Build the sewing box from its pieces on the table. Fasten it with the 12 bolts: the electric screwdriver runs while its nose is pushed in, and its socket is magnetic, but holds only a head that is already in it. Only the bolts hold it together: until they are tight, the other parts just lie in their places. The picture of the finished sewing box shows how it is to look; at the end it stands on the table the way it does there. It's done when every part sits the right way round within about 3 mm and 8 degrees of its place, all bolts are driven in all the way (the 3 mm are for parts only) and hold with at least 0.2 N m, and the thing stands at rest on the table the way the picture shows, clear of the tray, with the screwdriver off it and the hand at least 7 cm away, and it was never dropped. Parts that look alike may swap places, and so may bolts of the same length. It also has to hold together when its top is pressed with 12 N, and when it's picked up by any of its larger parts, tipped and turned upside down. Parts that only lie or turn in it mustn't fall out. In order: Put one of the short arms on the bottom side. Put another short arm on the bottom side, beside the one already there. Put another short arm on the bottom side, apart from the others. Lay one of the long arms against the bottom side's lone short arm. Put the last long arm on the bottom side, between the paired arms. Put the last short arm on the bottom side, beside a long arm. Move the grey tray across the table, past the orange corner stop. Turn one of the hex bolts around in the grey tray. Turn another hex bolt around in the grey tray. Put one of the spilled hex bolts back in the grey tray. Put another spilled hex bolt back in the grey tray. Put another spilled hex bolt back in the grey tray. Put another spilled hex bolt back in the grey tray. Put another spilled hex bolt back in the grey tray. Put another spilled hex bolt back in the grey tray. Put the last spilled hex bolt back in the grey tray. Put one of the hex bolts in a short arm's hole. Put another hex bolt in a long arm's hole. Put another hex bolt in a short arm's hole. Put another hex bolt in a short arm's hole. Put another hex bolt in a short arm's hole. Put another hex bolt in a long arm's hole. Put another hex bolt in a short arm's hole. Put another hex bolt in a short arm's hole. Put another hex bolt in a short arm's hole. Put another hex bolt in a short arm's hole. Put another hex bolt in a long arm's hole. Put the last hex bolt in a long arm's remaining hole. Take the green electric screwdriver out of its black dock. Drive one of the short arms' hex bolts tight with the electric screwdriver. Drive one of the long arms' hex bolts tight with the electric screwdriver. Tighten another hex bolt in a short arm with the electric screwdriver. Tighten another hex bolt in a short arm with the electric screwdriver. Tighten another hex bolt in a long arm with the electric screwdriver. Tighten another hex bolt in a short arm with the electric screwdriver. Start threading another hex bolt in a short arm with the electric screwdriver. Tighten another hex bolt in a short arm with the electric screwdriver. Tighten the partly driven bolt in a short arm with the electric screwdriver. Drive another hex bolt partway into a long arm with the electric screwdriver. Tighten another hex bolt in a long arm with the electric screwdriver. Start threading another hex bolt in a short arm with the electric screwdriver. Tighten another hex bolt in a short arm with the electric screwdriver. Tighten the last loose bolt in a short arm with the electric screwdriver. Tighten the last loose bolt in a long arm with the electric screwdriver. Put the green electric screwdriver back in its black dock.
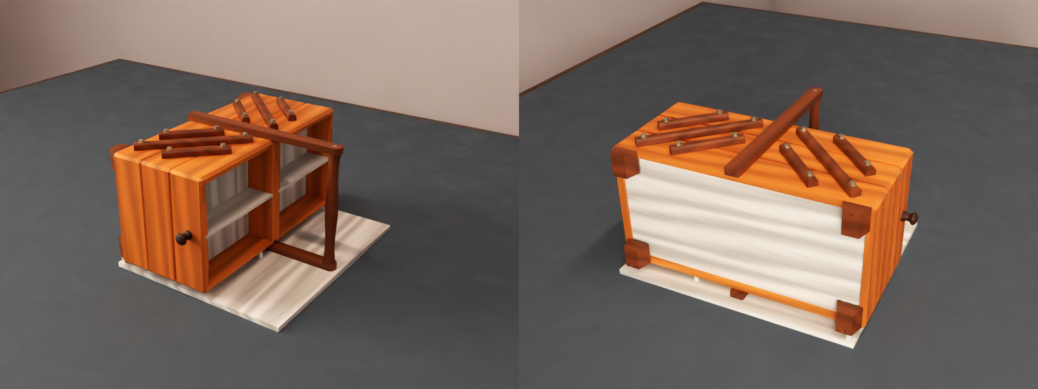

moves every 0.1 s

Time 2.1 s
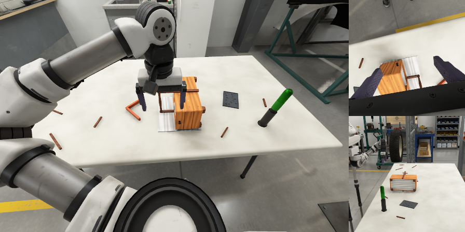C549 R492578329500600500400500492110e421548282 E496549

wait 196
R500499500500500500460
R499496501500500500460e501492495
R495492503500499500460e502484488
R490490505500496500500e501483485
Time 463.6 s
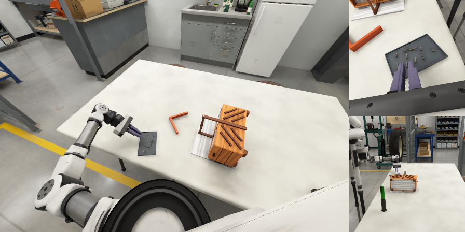C549 R455656353577561481476500403008e417612274 E484549

R500500500
hold
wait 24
R501500500500500500504
R503502499
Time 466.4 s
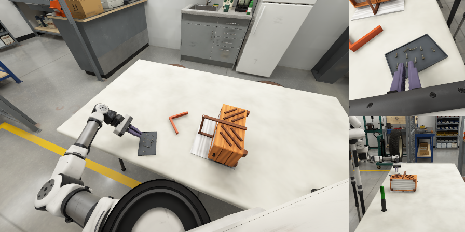C549 R456656353576562481476500403008e417612274 E484549

R506503499
R510505498
R514506497
R516508496
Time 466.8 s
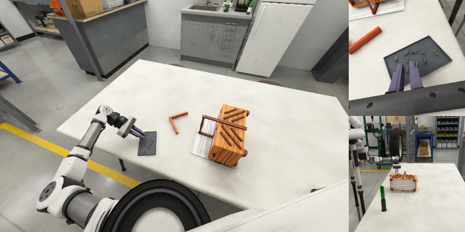C549 R460658352576562481476500403012e418614273 E484549

R515507496
R513506497
R509505497
R506506498
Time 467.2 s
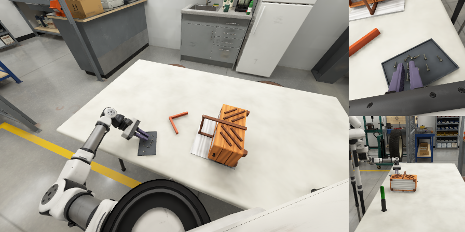C549 R465660350576562481476500403012e419616271 E484549

R504507499
R503506500
R501504500
hold
hold
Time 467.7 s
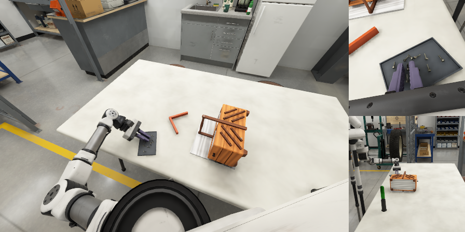C549 R466663350577562481476500403012e419618271 E484549

R501501500500500500495
hold
R500501500
hold
R500501500500500500497
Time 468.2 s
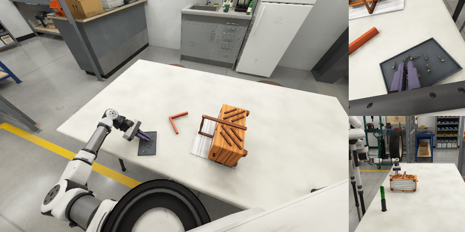C549 R466663350577561481476500403006e419618271 E484549

hold
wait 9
R500499500
R500496500
R501490500
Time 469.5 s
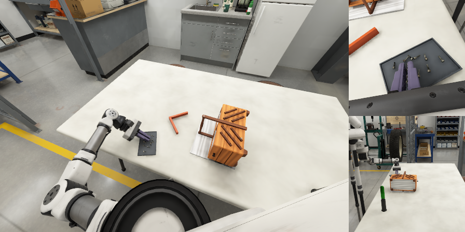C549 R466662350577561481476500403006e419618271 E484549

R501485499
R502479498500499501500
R503475498500498502500
R508469497501497504500
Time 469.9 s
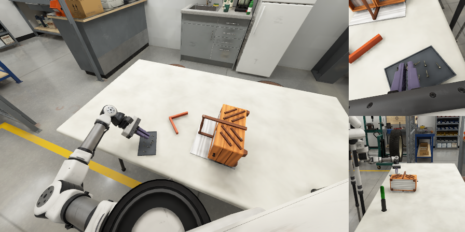C549 R467654349576563482477499403006e417614270 E484549

R514464495502496506500
R521461492502494508500
R527461491501492510500
R533464490501492511500
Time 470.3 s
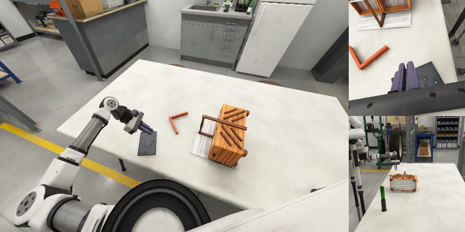C549 R475639347569571490486500401006e413607265 E484549

R537468490501492511500
R540472489501492511500
R543474488501492511500
R545478486500492511500
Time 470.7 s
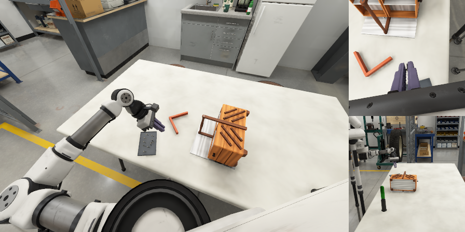C549 R491627342557582498497500400006e410595268 E484549

R545481485500492511500
R545484486500492511500
R545485487499492511500
R546486487499492511500
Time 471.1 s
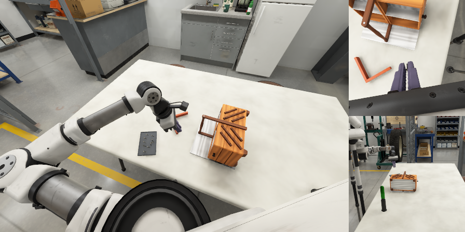C549 R510619337542591503509500400006e413579282 E484549

R547487486498492511500
R547488486498492510500e535460555
R547490486498492510500
R548492485498492511500
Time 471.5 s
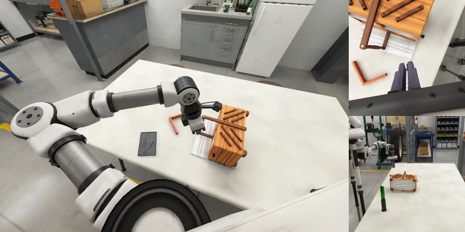C549 R527616331529596505519499402006e426562304 E484549

R549493485497491511500
R550494486497492511500
R549497487497492510500
R546499487497493509500e567491534
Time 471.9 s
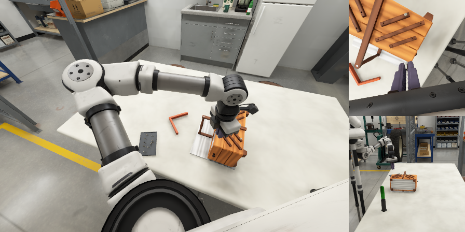C549 R550613325510599503531500405006e453548324 E484549

R543501488497494508500e561506529
R537504489498495506500
R531506491498497504500
R523508493499498502500
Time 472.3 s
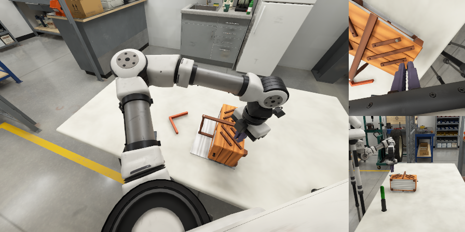C549 R565613320501600500538500408006e476547333 E484549

R517511495
R511511498
R505508499500500500500
R502504499
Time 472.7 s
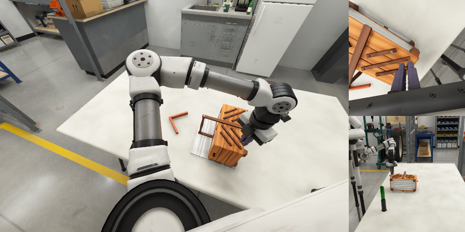C549 R570617319500600500539500408006e482548335 E484549

hold
hold
hold
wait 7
R500502501
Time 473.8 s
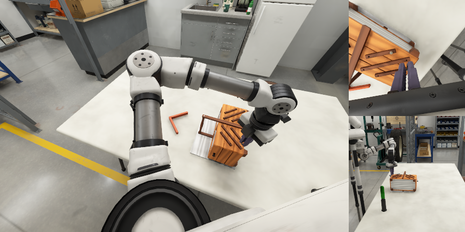C549 R571618319500600500539500408006e482549335 E484549

R500506501
R500509500
R501510500
R501508500
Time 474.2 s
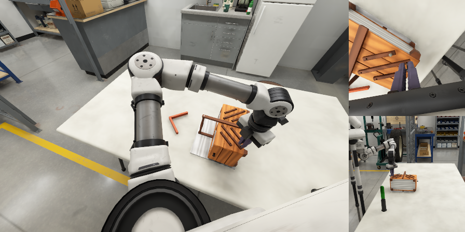C549 R571621319500600499539500408006e483550335 E484549

R500506501
R499504501
R499503500
R500502500499500504500
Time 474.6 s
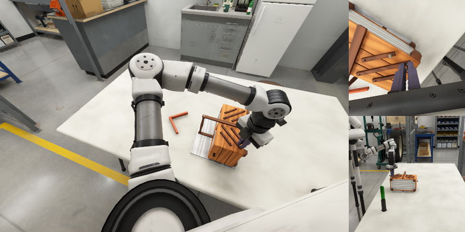C549 R571623319500600499539500408006e483551336 E484549

R500502500496500510500
R501501500494500515500
R501501500493500516500
R501501500493500516500
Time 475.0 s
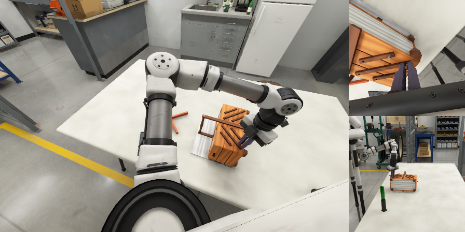C549 R571623319479597491539500408006e493551337 E484549

R501501500493500516500
R502501501493500516500
R502502501493500516500
R502502500495500513500
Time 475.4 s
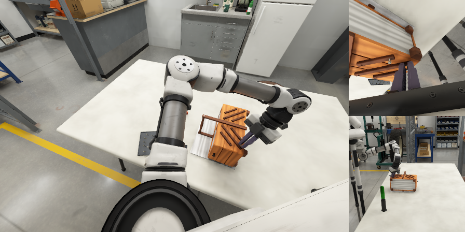C549 R571624320458589481539499408006e506553337 E484549

hold
R500499500500500502500
hold
R500500500
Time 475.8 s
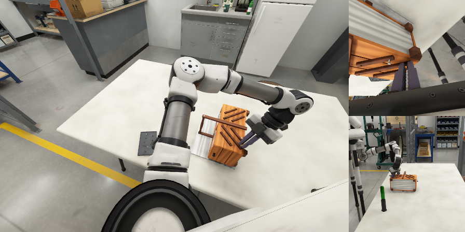C549 R572624320455587481539500408006e510554337 E484549

hold
R500501500
R500502500
R500503500
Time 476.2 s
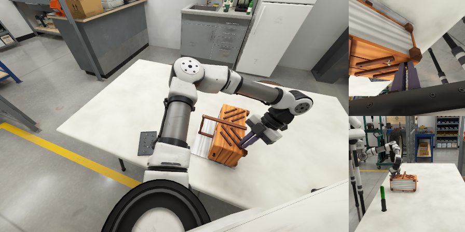C549 R572624320455587481539500408006e510554337 E484549

R500504500
R500504501
hold
hold
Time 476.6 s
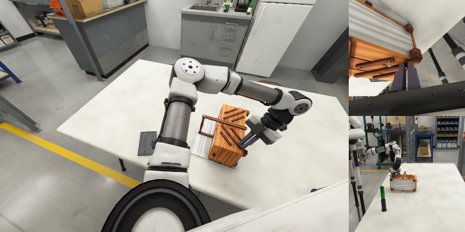C549 R572625320455587481539500408006e510555337 E484549

R499503501
R498503500
R498502499
R499502498
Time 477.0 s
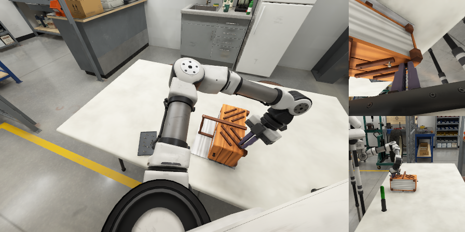C549 R572625320455587481539500408006e510555337 E484549

R500502498
R500502499
R500502500
R500502501
R499502501
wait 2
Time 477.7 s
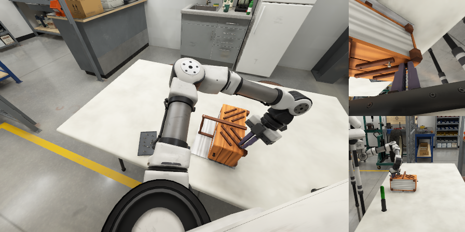C549 R572625320455587480539500408006e510555337 E484549

hold
hold
R500502500
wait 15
R500502500500500500505
hold
hold
R500502500500500499500
hold
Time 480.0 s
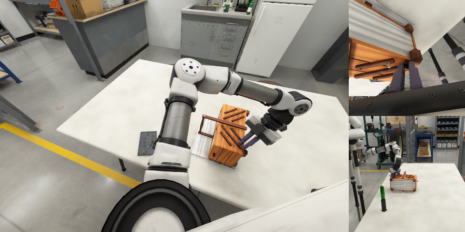C549 R572625320455587480539500408011e510555337 E484549

hold
hold
R500497500
R500493500500500500504
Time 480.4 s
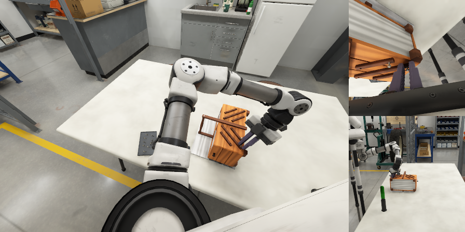C549 R572625320455587480539500408011e510555337 E484549

R499488500
R497486501
R490486502500500499500
R482487504501501498497
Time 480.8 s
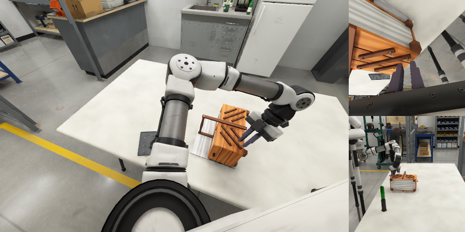C549 R569619320456588481539499408015e507552337 E484549

R473489506502502496500
R466491508503504493500
R459494509504505489507
R455495510505507486500
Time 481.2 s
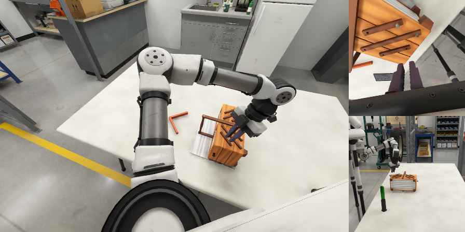C549 R557616323464592487535500406012e489547335 E484549

R452497509505507484500
R451499509505507483500e416508477
R451502508504508483500
R451504508504508483500
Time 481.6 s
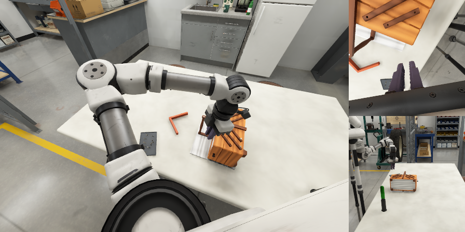C549 R534617327489599497522500403012e455551326 E484549

R450506508503507484500
R450506509503507484500
R450507509502507483500
R450509509502507483500
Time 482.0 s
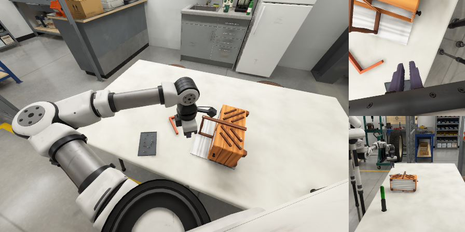C549 R516619330511599501513499401012e424564302 E484549

R450510509502507483500
R451511509501508484500e469551431
R452513509501508484500
R453515508500508484500
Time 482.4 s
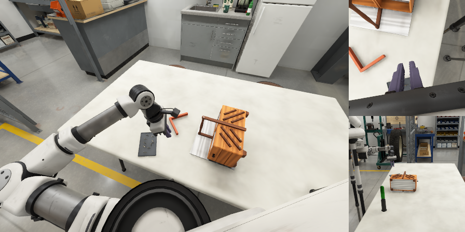C549 R494626334538593500501500400012e410586273 E484549

R453517508500507484500
R453518508499507483500
R454521508499507483500e504536476
R456524507499508484500
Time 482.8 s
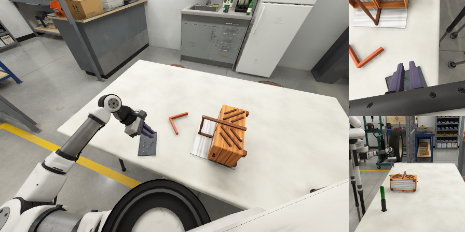C549 R474632337559581495491500400012e410600258 E484549

R460526507498508485500
R464527507498507485500
R471529506498506487500
R477530505498505489500
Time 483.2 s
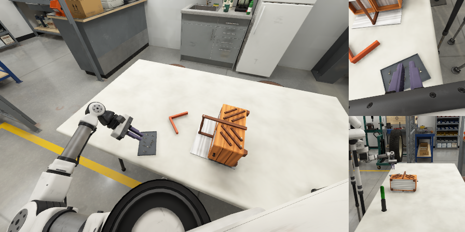C549 R461643340574566486482500402012e413610257 E484549

R484529503498504493500
R490528502499503496500
R494523501
R496518500500500499500
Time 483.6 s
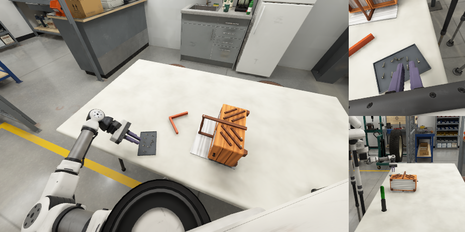C549 R456653340577562483478500402012e416615260 E484549

R499512500
R500508501
hold
hold
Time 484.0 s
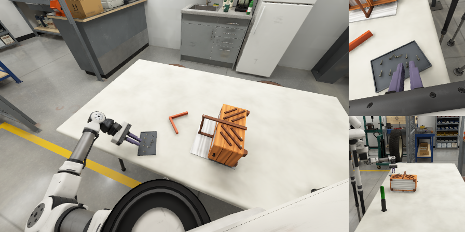C549 R456656341577561483479500402012e417617260 E484549

hold
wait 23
R501501500
R504502499
R507504498500501500500
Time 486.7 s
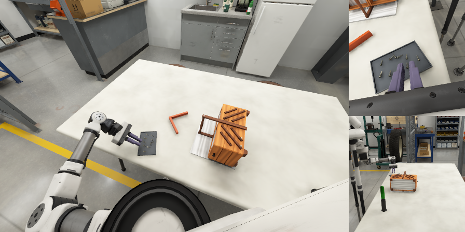C549 R457656341577561483479500402012e417617260 E484549

R511505498
R515507498
R517508497500501500500
R515507496
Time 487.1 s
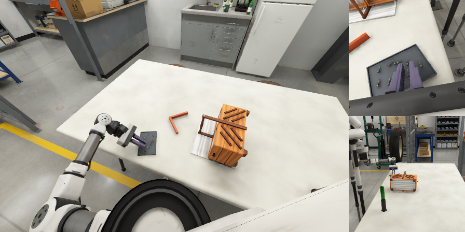C549 R463659339577561482477500403012e418619260 E484549

R512505497
R509505498
R506506499
R504506500
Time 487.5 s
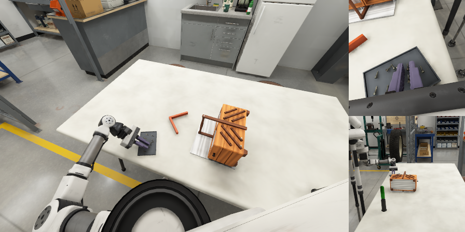C549 R466661339577561482477500403012e419621259 E484549

R503505500
hold
hold
R500501500500500500495
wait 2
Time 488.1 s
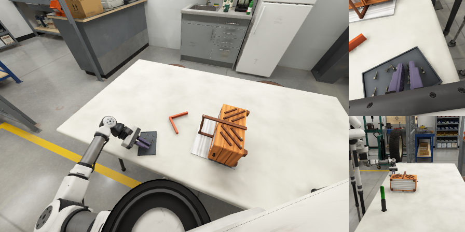C549 R467662339577561482477500403012e419622259 E484549

hold
R500501500500500501497
hold
hold
R500501500500500500497
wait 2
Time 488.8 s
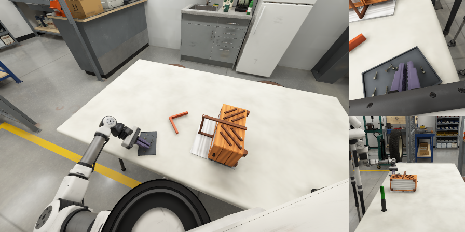C549 R467662339577561482477500403006e419622259 E484549

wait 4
R500500500
R500497500
R500493500
R500487500
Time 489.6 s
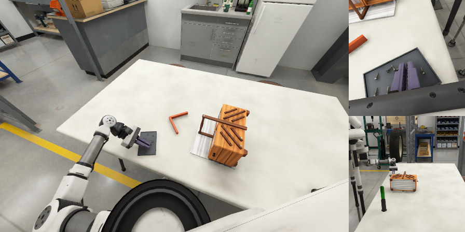C549 R467661339577562482477500403006e419621259 E484549

R501482500500500501500
R503476501500499502500
R506470501501497504500
R510464500502495507500
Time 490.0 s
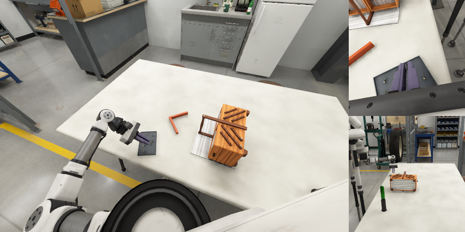C549 R469650339574565484480500402006e417617258 E484549

R517461498502493509500
R525459499502491511500
R531460499501491513500
R537463499501491513500
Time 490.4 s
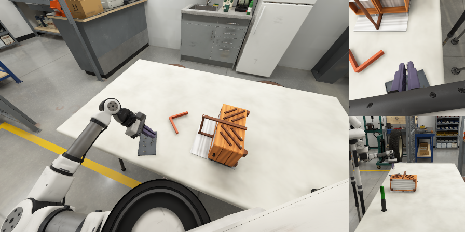C549 R480633338563577494491499400006e412607258 E484549

R541468499501491513500
R543472499500490513500
R545475499500490513500e500464538
R547479499500490513500
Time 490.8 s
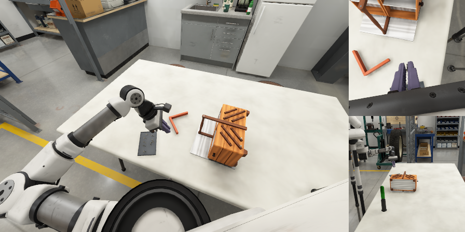C549 R498622338547588502505500400006e410593270 E484549

R549481499499490513500
R549484498498491513500
R550485498498491513500
R551487498498490513500
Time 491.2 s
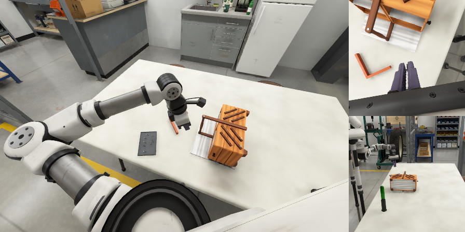C549 R516617337531595505517499401006e418573294 E484549

R552488499497490513500
R551492498497490512500
R549496498497491512500
R545500498497492511500
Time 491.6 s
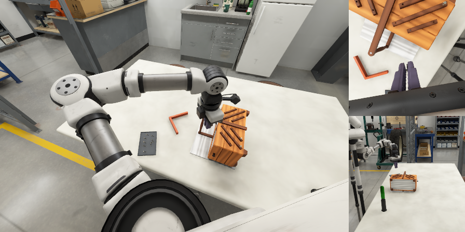C549 R539613337510599503532500405006e441556318 E484549

R541503499497493509500
R535505499497494507500
R529507499498496504500
R521509499499498502500e526504513
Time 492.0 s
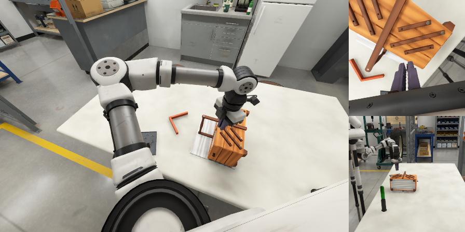C549 R552615336501600500538500408006e461551329 E484549

R514510499
R508508500500500500500
R503506500
hold
